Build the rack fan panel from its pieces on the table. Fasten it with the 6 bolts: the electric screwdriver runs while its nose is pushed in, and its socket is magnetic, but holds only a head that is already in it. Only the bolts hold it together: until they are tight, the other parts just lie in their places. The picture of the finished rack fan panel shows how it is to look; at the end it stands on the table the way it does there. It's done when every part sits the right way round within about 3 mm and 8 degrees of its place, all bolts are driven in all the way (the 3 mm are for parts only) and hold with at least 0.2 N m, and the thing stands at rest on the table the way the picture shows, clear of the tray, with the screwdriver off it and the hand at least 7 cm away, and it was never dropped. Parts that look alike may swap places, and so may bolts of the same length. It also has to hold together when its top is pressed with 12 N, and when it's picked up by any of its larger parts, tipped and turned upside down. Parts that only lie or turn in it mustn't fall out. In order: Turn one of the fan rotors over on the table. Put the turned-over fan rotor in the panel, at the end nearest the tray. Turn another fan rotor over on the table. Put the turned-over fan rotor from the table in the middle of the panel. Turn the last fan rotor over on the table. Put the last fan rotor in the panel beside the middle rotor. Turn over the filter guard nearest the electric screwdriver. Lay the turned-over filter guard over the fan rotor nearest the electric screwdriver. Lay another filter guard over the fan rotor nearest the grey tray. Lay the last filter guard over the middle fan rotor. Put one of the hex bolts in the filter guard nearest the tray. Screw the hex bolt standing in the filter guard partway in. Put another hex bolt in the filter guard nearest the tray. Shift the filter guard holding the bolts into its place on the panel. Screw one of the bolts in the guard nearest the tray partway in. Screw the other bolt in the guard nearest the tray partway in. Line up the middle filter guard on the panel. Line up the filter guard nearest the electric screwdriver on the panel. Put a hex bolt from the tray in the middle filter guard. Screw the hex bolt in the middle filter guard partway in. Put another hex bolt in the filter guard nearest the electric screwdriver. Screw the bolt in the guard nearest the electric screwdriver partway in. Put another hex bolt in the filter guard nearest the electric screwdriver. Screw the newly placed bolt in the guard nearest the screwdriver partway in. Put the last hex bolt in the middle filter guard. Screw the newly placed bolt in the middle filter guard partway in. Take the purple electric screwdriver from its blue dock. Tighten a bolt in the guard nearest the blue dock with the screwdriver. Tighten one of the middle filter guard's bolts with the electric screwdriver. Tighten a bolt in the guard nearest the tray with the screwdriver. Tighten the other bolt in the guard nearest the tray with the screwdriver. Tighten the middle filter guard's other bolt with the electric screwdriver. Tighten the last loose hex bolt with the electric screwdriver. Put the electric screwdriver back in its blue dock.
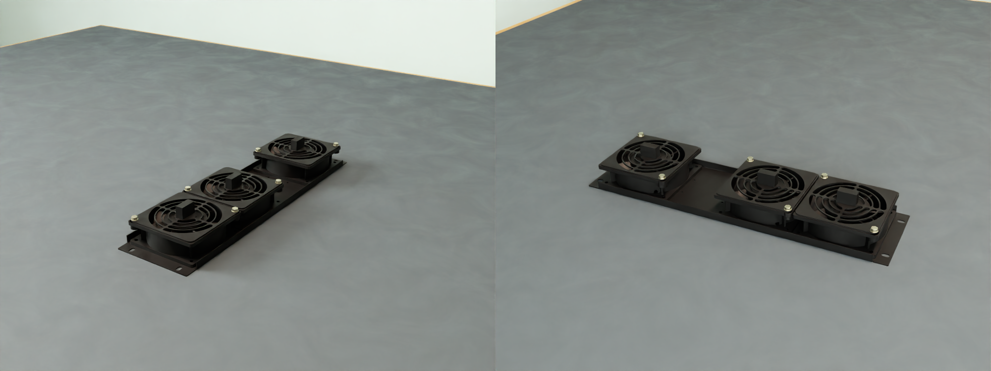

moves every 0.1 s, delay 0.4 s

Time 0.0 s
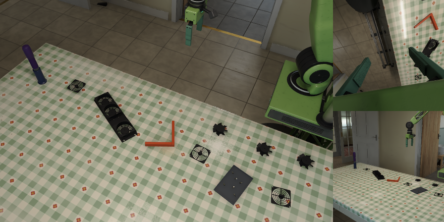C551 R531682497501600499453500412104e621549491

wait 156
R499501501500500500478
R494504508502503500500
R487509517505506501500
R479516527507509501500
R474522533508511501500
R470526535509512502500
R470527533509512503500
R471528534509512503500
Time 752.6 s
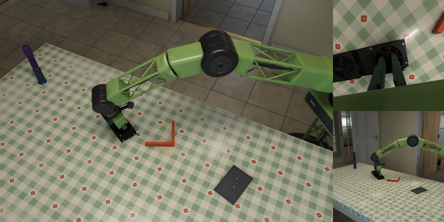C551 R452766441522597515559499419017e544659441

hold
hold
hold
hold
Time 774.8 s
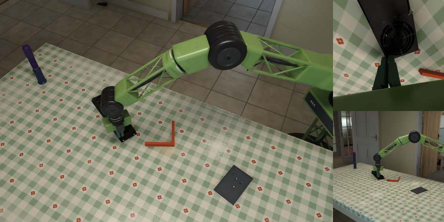C551 R448768428500600501589499545004e549648438

hold
hold
hold
hold
hold
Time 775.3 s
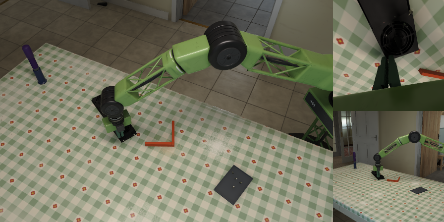C551 R448768428500600501589499545004e549648438

hold
hold
hold
hold
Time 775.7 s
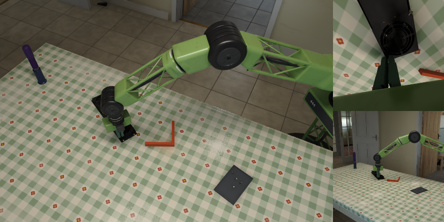C551 R448768428500600501589499545004e549648438

hold
hold
hold
hold
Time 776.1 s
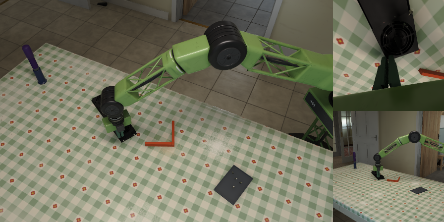C551 R448768428500600501589499545004e549648438

hold
hold
hold
hold
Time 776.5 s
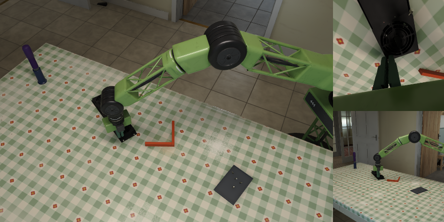C551 R448768428500600501589499545004e549648438

hold
hold
hold
hold
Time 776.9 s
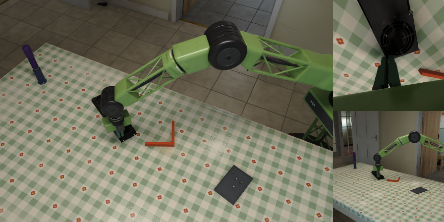C551 R448768428500600501589499545004e549648438

hold
hold
hold
hold
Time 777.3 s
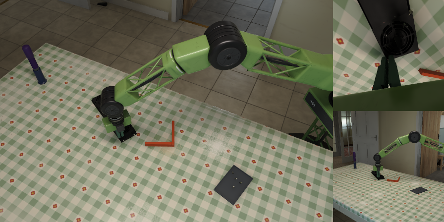C551 R448768428500600501589499545004e549648438

hold
hold
hold
hold
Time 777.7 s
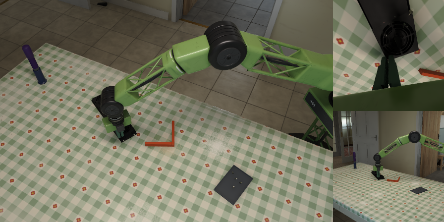C551 R448768428500600501589499545004e549648438

hold
hold
hold
hold
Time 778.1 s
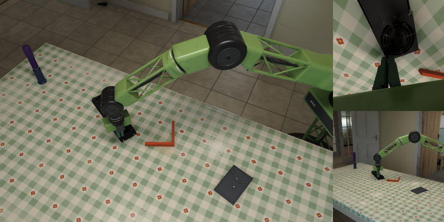C551 R448768428500600501589499545004e549648438

hold
hold
hold
hold
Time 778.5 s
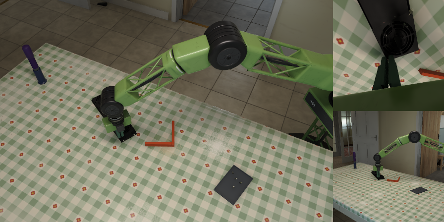C551 R448768428500600501589499545004e549648438

hold
hold
hold
hold
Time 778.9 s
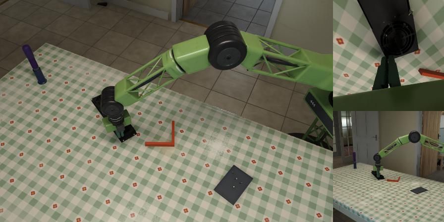C551 R448768428500600501589499545004e549648438

hold
hold
hold
hold
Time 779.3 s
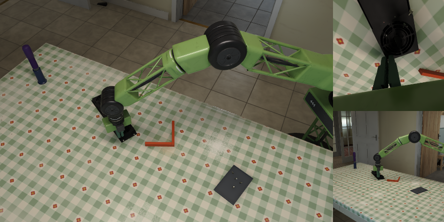C551 R448768428500600501589499545004e549648438

hold
hold
hold
hold
